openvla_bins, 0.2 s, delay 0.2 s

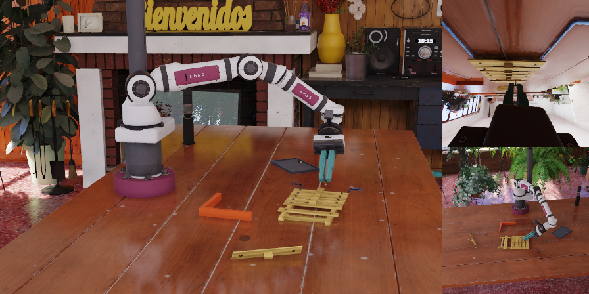R 273 79 1635, -19 73 -66, 95 -3 -31, 6. Camera 514, -1 -97 -23

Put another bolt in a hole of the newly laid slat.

131 138 107 117 118 133 11
